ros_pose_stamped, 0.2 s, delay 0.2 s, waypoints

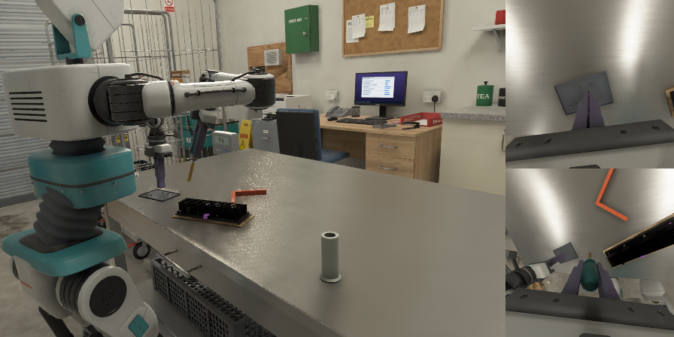R 448 -20 211, 0 41 -91, -54 -77 -34, 30. L 472 219 48, -3 0 -100, -13 -99 0, 2. Base. Camera -490 -983 472, 77 59 -25, 59 -80 -6
right_pose: {position: {x: 0.4480, y: -0.0202, z: 0.2112}, orientation: {x: -0.938, y: 0.275, z: 0.061, w: 0.200}}
right_gripper: {position: 0.0302}
left_pose: {position: {x: 0.4725, y: 0.2193, z: 0.0480}, orientation: {x: -0.998, y: 0.066, z: 0.016, w: 0.000}}
left_gripper: {position: 0.0018}
base: {forward: 0.0000, left: 0.0000, turn_left: 0.000}

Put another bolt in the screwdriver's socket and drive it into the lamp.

right_pose: {position: {x: 0.4479, y: -0.0201, z: 0.2118}, orientation: {x: -0.938, y: 0.276, z: 0.061, w: 0.201}}
right_gripper: {position: 0.0000}
left_pose: {position: {x: 0.4671, y: 0.1986, z: 0.0648}, orientation: {x: -0.939, y: 0.338, z: -0.060, w: -0.025}}
left_gripper: {position: 0.0000}
